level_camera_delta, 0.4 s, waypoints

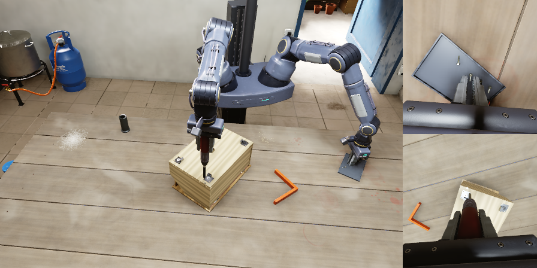R 18 709 715, 0 100 1, -97 0 25, 32. L 711 1018 935, 0 100 0, -3 0 100, 10. Base. Camera 1033, 1 67 74, 100 -1 0

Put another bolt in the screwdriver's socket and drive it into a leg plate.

R500506500500500500490 L499501500500500500490
